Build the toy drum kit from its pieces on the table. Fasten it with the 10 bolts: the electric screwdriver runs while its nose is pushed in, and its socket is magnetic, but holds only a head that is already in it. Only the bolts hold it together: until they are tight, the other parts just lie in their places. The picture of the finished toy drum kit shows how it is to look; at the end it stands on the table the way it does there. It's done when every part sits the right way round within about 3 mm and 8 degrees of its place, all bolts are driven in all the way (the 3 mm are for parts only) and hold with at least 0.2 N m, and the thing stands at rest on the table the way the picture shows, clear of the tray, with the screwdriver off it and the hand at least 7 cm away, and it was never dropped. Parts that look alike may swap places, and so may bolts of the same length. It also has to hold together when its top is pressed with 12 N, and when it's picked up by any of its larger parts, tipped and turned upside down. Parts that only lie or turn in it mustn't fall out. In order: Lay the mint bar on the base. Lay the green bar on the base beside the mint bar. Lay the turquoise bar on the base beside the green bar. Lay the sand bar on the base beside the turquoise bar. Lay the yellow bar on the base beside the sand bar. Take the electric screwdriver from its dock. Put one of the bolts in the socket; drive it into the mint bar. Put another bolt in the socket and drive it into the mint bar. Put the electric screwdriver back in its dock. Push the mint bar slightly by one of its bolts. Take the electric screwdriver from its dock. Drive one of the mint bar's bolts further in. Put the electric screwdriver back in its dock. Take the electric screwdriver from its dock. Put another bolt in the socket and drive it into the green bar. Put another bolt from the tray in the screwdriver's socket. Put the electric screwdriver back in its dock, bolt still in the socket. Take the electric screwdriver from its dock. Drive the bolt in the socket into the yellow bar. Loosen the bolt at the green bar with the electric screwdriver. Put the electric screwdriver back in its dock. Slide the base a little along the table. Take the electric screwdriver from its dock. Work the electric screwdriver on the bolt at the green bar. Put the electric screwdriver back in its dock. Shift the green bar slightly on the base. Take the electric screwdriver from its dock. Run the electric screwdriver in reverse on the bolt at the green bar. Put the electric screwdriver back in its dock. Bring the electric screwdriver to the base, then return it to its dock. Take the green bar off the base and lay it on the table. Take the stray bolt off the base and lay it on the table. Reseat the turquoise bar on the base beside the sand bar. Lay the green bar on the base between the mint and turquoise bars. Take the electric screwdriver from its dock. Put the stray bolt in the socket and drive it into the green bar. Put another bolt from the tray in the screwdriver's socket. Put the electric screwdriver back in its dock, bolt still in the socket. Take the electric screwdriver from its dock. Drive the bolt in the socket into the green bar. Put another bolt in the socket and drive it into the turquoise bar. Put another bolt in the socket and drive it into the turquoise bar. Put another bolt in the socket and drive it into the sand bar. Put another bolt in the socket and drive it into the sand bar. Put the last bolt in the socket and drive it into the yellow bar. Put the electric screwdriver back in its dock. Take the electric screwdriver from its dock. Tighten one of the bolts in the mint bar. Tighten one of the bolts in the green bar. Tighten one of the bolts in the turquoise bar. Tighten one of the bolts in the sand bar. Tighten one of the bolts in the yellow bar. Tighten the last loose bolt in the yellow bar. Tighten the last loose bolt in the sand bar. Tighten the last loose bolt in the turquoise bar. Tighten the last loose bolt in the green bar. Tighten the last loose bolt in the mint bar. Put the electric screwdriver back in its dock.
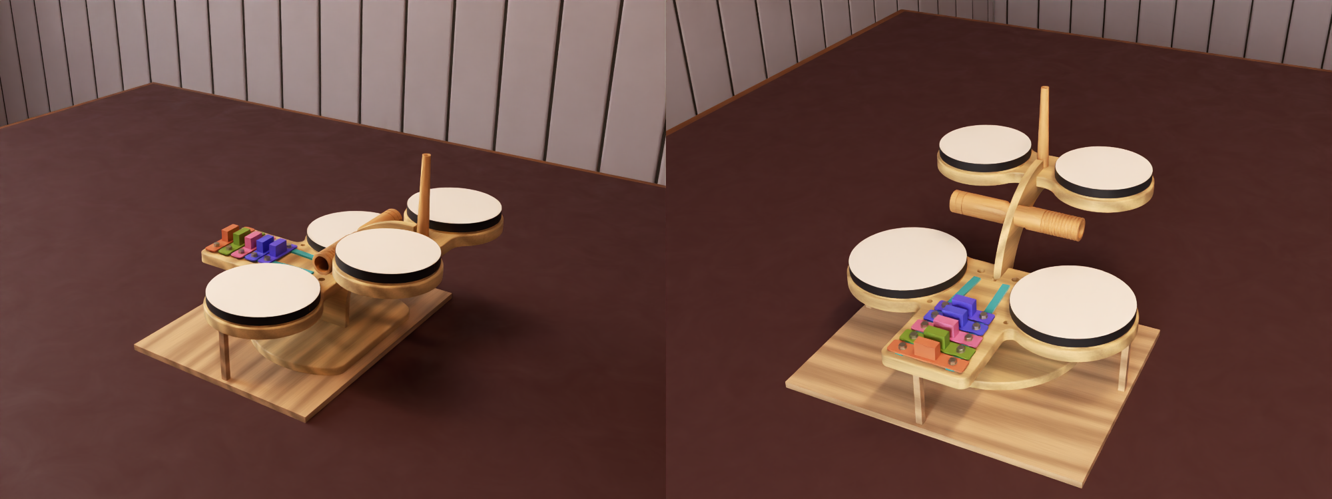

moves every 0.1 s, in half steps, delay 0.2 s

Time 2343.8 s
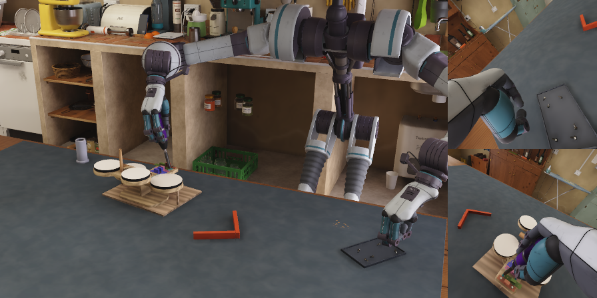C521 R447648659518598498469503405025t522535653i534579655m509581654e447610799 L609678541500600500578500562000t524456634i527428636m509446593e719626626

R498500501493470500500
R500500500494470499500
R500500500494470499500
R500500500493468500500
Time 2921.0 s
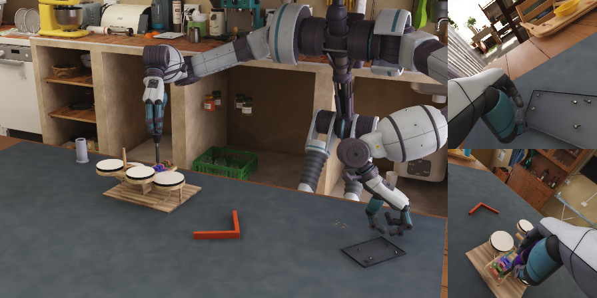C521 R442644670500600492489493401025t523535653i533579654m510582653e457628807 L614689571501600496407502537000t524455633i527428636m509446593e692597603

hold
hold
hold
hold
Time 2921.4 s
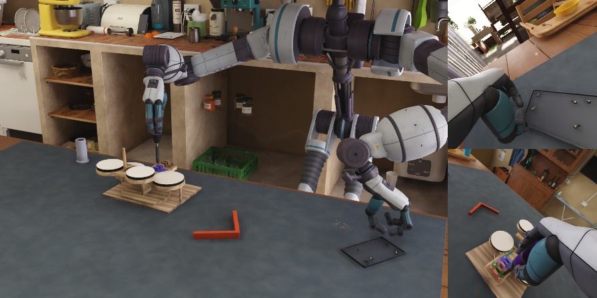C521 R442644670501600493489493401025t523535653i533579654m510582653e457627807 L614689571501600496407503537000t524455633i527428636m509446593e692597603

hold
hold
hold
hold
hold
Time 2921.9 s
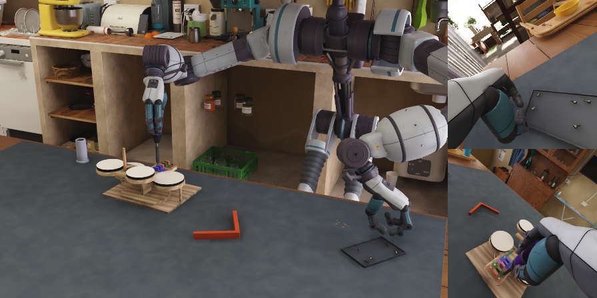C521 R442644670500600493489493401025t523535653i533579654m510582653e457627807 L614689571501600496407503537000t524455633i527428636m509446593e692597603

hold
hold
Re496482509
hold
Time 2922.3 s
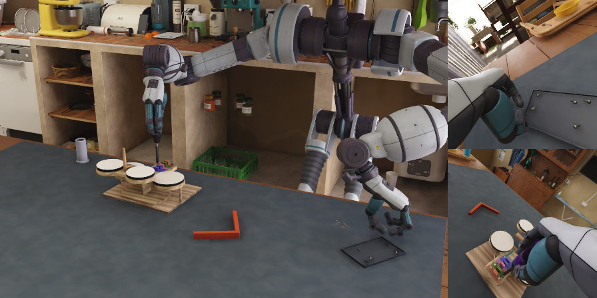C521 R442644670500600493489493401025t523535653i533579654m510582653e457627807 L614689571501600496407503537000t524455633i527428636m509446593e692597603

hold
hold
R500498500
hold
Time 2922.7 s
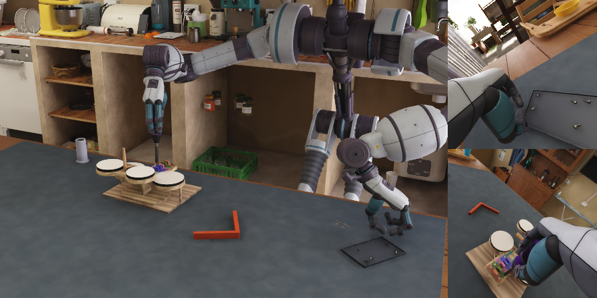C521 R442644670500600493489493401025t523535653i533579654m510582653e456625808 L614689571501600496407503537000t524455633i527428636m509446593e691597603

R500496500498500501500
R500492500
R506492501
R511496503
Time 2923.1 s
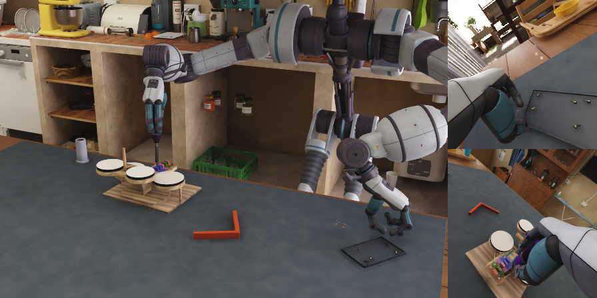C521 R442644670500600492489492401025t523535653i533579654m510582653e457625808 L614689571501600496407503537000t524455633i527428636m509446593e692597603

hold
hold
hold
hold
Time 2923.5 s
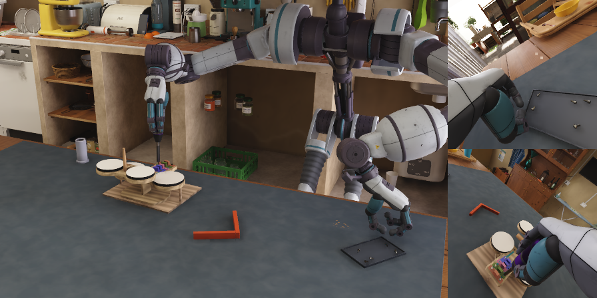C521 R444644670500600492489492401025t523535653i533579654m510582653e457626808 L614689571501600496407503537000t524455633i527428636m509446593e692596603

hold
R503496501
hold
hold
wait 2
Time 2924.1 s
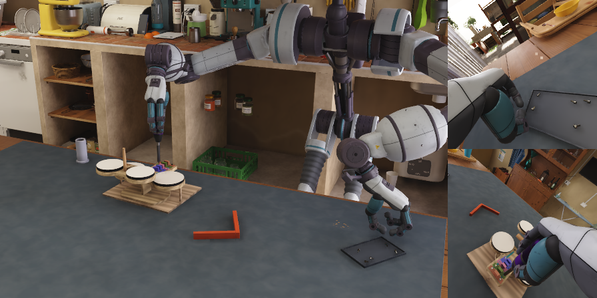C521 R444643670500600492489492401025t523535653i533579654m510582653e457626808 L614689571501600496407503537000t524455633i527428636m509446593e692596603

R500498500
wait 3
R503498501
hold
R503500501
hold
R501498502
hold
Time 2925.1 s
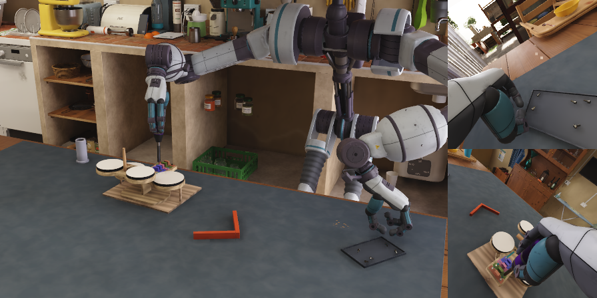C521 R444644670500600492489492401025t523535653i533579654m510582653e457626808 L614689571501600496407503537000t524455633i527428636m509446593e692596603

R501498502
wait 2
R498498501
R498500501
R497500499
R498500497
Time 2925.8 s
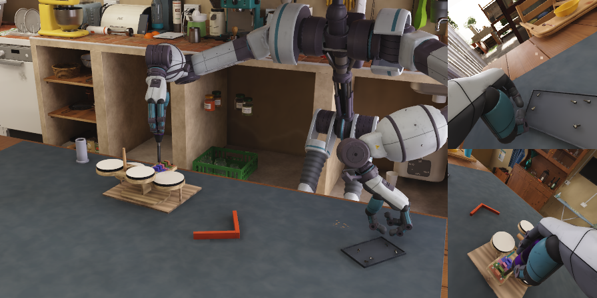C521 R444644671500600492489492401025t523535653i533579654m510582653e457626808 L614689571501600496407503537000t524455633i527428636m509446593e692596603

R501500497
R503498498
R503500498
R504500500
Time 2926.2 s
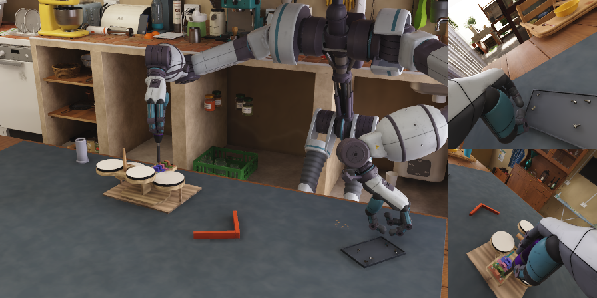C521 R444644670500600492489492401025t523535653i533579654m510582653e457626808 L614689571501600496407503537000t524455633i527428636m509446593e692596603

hold
R502496503
R500496504
R500498504
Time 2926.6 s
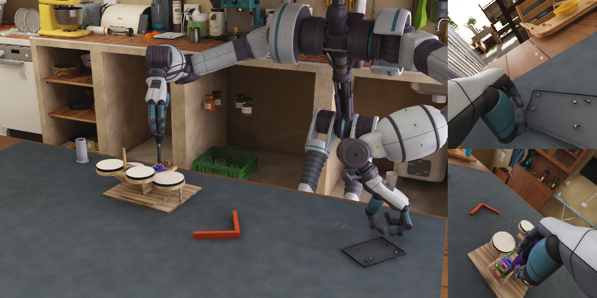C521 R444644670500600492489492401025t523535653i533579654m510582653e457626808 L614689571501600496407503537000t524455633i527428636m509446593e692596603

R499500503i499492498
R498500501
R497498499
hold
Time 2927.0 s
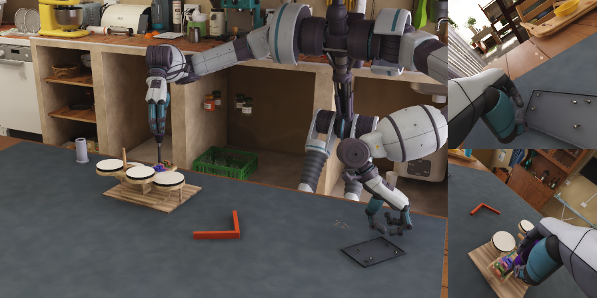C521 R444645671500600492489492401025t523535653i533579654m510582653e458627809 L614689571501600496407502537000t524455633i527428636m509446593e692596603

R499498498m498484494
R501498497
hold
R503498498t500525492
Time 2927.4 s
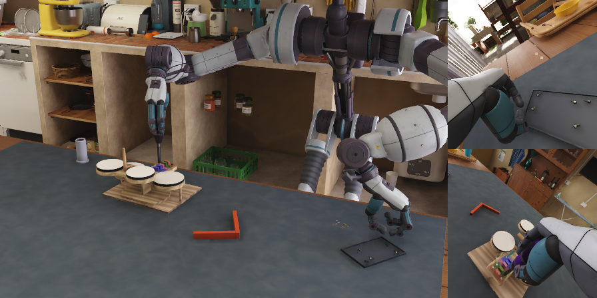C521 R444645670500600492489492401025t523536653i534579654m509582654e457626808 L614689571501600496407503537000t524455633i527428636m509446593e692596603

R504500500
R504498502t500524492
R502498503
R502498503
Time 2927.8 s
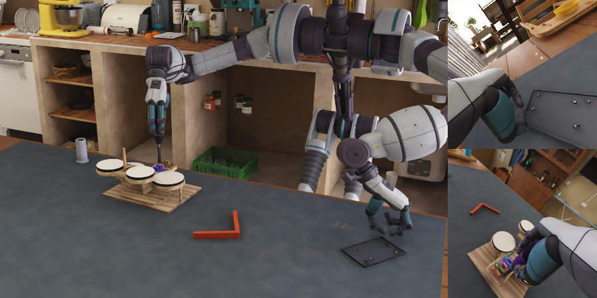C521 R444645670500600492489492401024t523536653i533580655m508582654e457627808 L614689571501600496407503537000t524455633i527428636m509446593e692596603

R499498503
R498498501
hold
R500500500m500484493
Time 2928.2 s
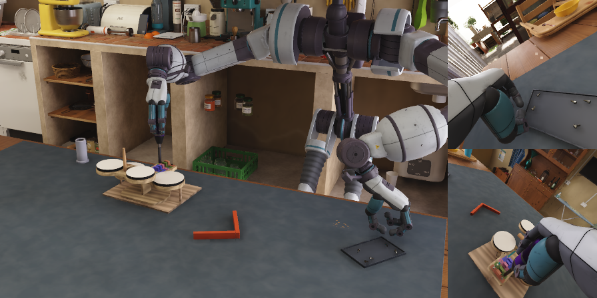C521 R444645671500600492489492401024t523536653i533580655m508582654e458627809 L614689571501600496407502537000t524455633i527428636m509446593e692596603

R499500498
hold
Rt500525492i499491497
hold
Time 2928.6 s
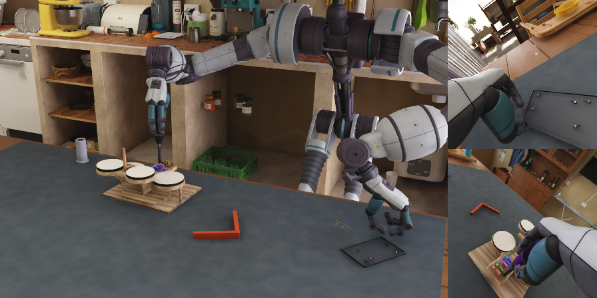C521 R444645671500600492489492401024t523536653i533580655m508582654e457627808 L614689571501600496407502537000t524455633i527428636m509446593e692596603

hold
Re490466514
Rm500483493
Rt500526491
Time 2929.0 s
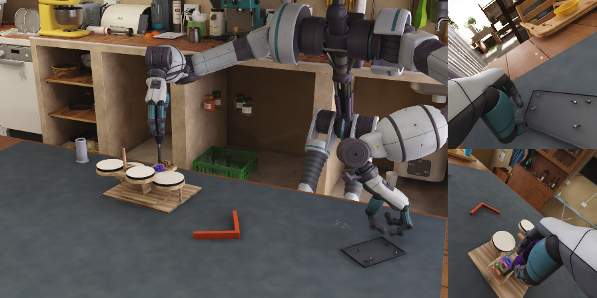C521 R444645670500600492489492401024t523536653i534579654m509582654e457624809 L614689571501600496407503537000t524455633i527428636m509446593e692597603

hold
hold
hold
hold
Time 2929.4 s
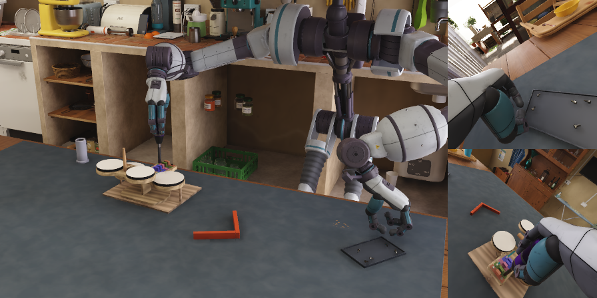C521 R444645671500600492489492401024t523536653i534579654m509582654e456622810 L614689571501600496407502537000t524455633i527428636m509446593e692597603

hold
hold
R500498500500498500500
hold
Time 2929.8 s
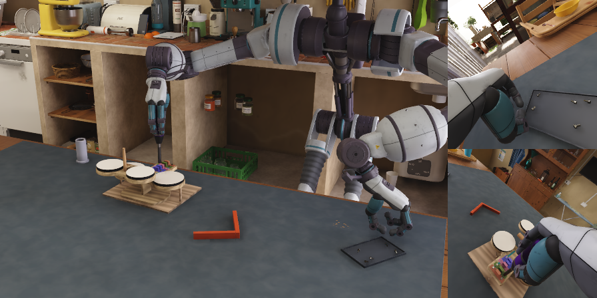C521 R444645671500600492489492401024t523536653i534579654m509582654e456622810 L614689571501600496407502537000t524455633i527428636m509446593e692597603

R498496501
hold
R500496500
hold
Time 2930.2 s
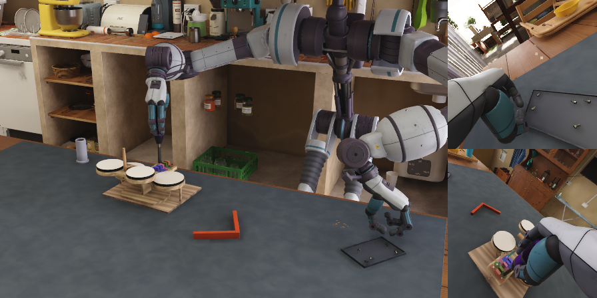C521 R444645671500600492490492401024t523536653i534579654m509582654e456622810 L614689571501600496407503537000t524455633i527428636m509446593e692597603

hold
hold
hold
hold
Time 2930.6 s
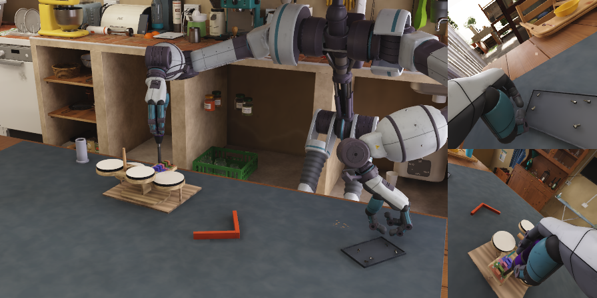C521 R444645671500600492490492401024t523536653i534579654m509582654e456622810 L614689571501600496407503537000t524455633i527428636m509446593e692597603

hold
hold
hold
hold
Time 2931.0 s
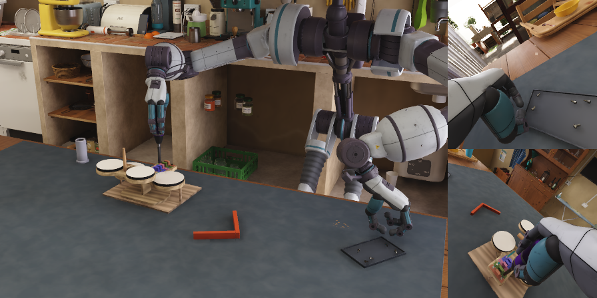C521 R444645671500600492490492401024t523536653i534579654m509582654e456622810 L614689571501600496407503537000t524455633i527428636m509446593e692597603

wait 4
R500498500
R498498501
hold
Rt501526491
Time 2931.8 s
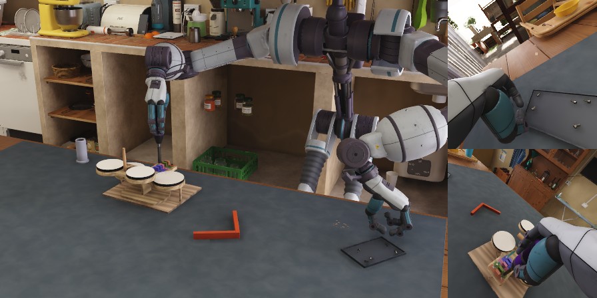C521 R444645671500600492490492401024t523536653i534579654m509582654e456622810 L614689571501600496407503537000t524455633i527428636m509446593e692597603

R498500501
R497498499
R499498498
R501498497
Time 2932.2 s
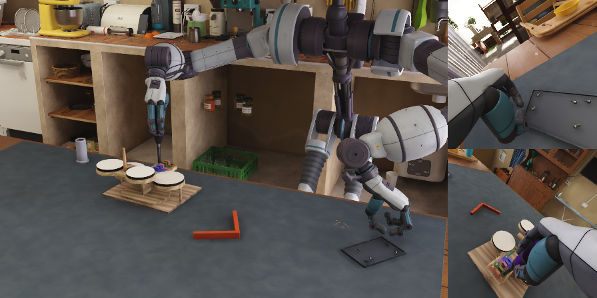C521 R444645671500600492490492401024t523536653i534579654m509582654e456622810 L614689571501600496407503537000t524455633i527428636m509446593e692597603

R502500496
R503498498
hold
R504498502
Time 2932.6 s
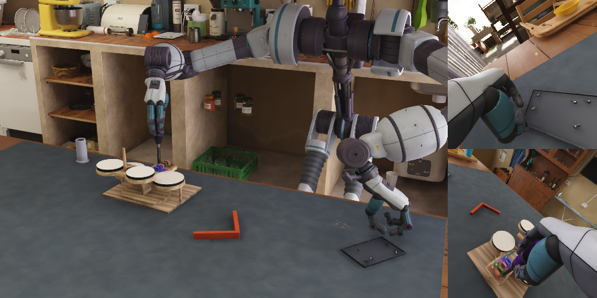C521 R444645670500600492490492401024t523536653i534579654m509582654e456622810 L614689571501600496407503537000t524455633i527428636m509446593e692597603

R502500503
R502500503
R500498504
R499498503
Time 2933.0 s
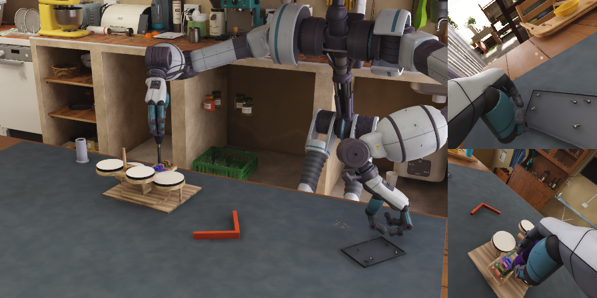C521 R444645671500600492490492401024t523536653i534579654m509582654e456622810 L614689571501600496407502537000t524455633i527428636m509446593e692597603

R496498500
R497498499
R499498498
hold
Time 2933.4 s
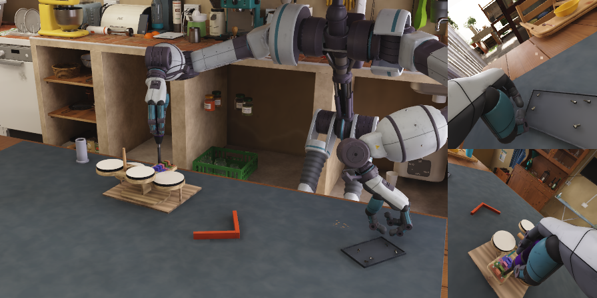C521 R444645671500600492490492401024t523536653i534579654m509582654e456622810 L614689571501600496407503537000t524455633i527428636m509446593e692597603

hold
hold
hold
hold
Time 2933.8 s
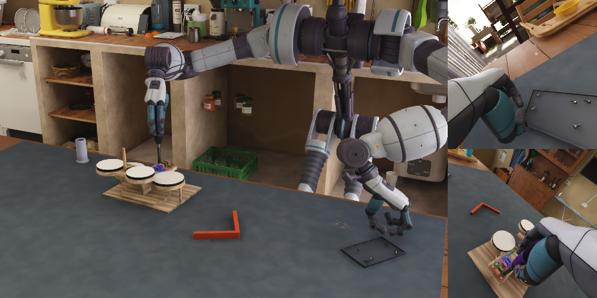C521 R444645671500600492490492401024t523536653i534579654m509582654e456622810 L614689571501600496407503537000t524455633i527428636m509446593e692597603

Re497490502
hold
hold
Ri498491498
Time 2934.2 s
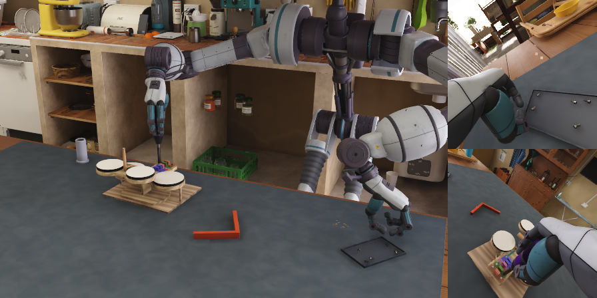C521 R444645671500600492490492401024t523536653i534579654m509582654e456621810 L614689571501600496407503537000t524455633i527428636m509446593e692597603

hold
hold
hold
Rt501525492m499484493
Ri498492497
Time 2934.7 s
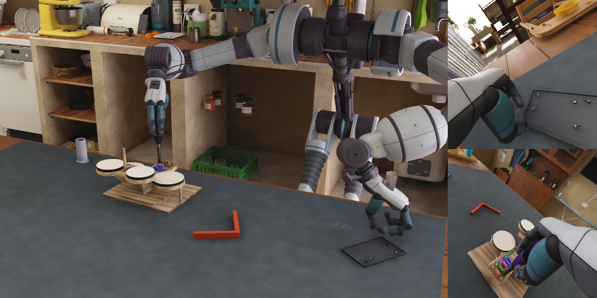C521 R444645671500600492490492401024t523536653i534579655m509582654e456621810 L614689571501600496407502537000t524455633i527428636m509446593e692597603

hold
hold
Rt501526491
Rt501527491i498491498m499483493
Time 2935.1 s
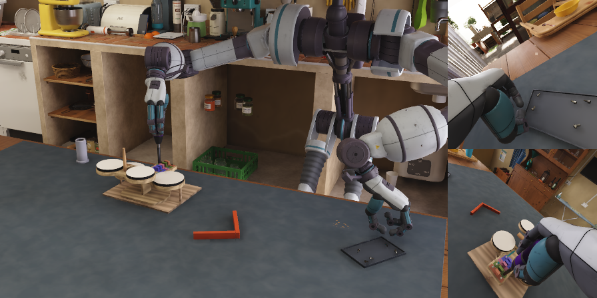C521 R444645671500600492490492401025t523536653i533579654m509582654e456621810 L614689571501600496407503537000t524455633i527428636m509446593e692597603

hold
hold
hold
Rt501526491
Ri499491497
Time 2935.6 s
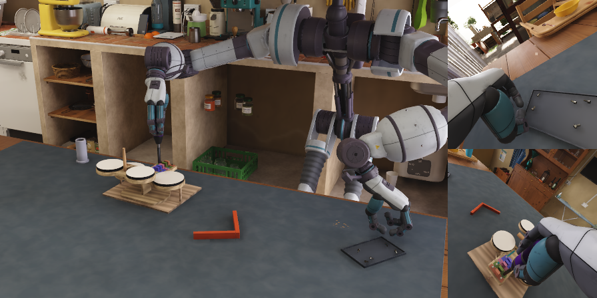C521 R444645671500600492490492401025t523536653i533579655m509582654e456621810 L614689571501600496407502537000t524455633i527428636m509446593e692597603

Rm499484493
hold
hold
Rm500483493
hold
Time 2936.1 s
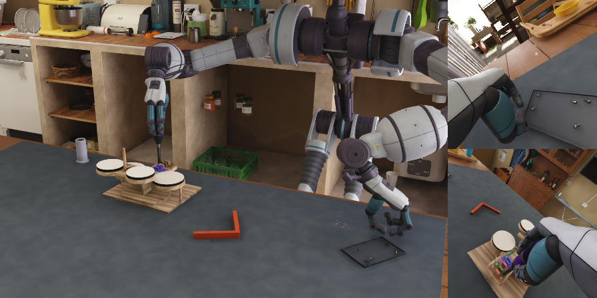C521 R444645671500600492490492401024t523536653i533579654m508582654e456621810 L614689571501600496407503537000t524455633i527428636m509446593e692597603

Ri498490497
Rt500527491
hold
hold
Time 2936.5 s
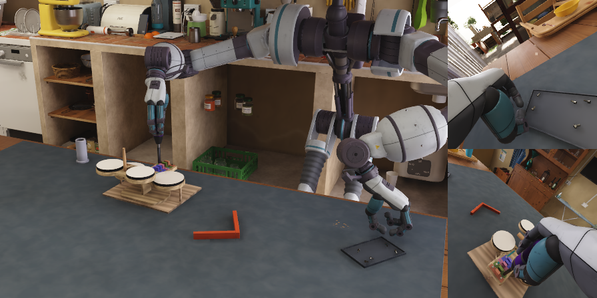C521 R444645671500600492490492401025t523536653i533579654m509582654e456621810 L614689571501600496407503537000t524455633i527428636m509446593e692597603

hold
Rt500526491i499491497
hold
hold
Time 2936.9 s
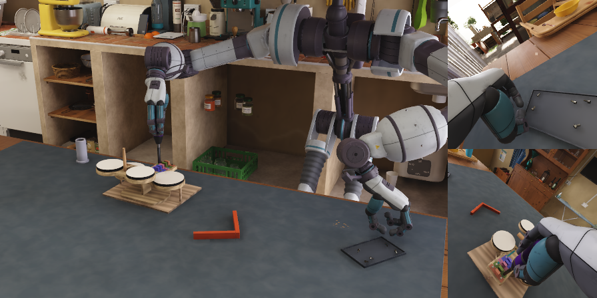C521 R444645671500600492490492401025t523536653i533579654m509582654e456621810 L614689571501600496407503537000t524455633i527428636m509446593e692597603

Rt500527491
hold
hold
hold
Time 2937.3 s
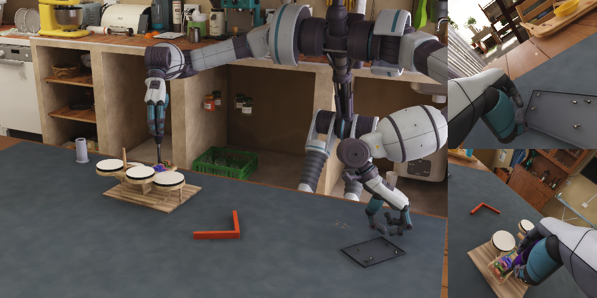C521 R444645671500600492490492401024t523536653i534579654m509582654e456621810 L614689571501600496407503537000t524455633i527428636m509446593e692597603

hold
hold
hold
hold
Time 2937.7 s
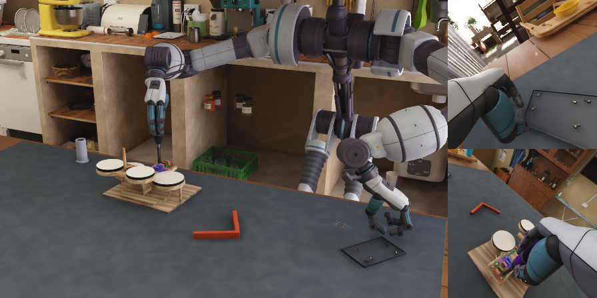C521 R444645671500600492490492401024t523536653i534579654m509582654e456621810 L614689571501600496407503537000t524455633i527428636m509446593e692597603

hold
hold
hold
hold
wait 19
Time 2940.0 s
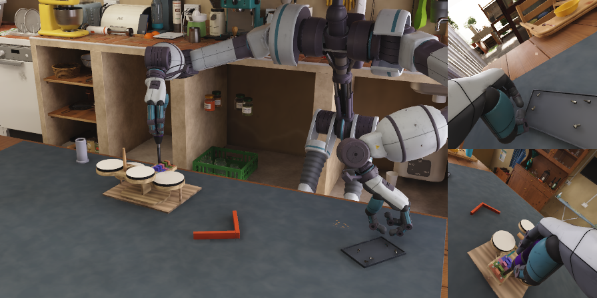C521 R444645671500600492490492401025t523536653i533579654m509582654e456621810 L614689571501600496407503537000t524455633i527428636m509446593e692597603

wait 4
Ri498491498
hold
hold
hold
Rt500526491
hold
hold
Rm499484493
hold
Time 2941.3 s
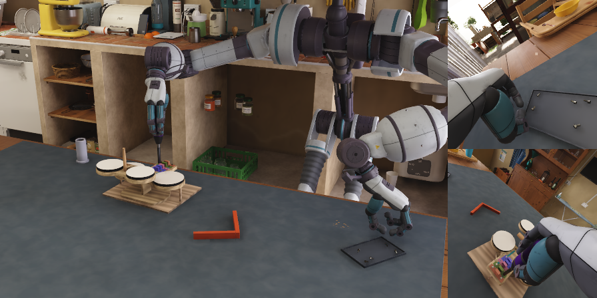C521 R444645671500600492490492401025t523536653i533579654m509582654e456621810 L614689571501600496407503537000t524455633i527428636m509446593e692597603

Rt499525492
R501498497502500499500
hold
R500500496503500501500i499492498
R501500497503500501500
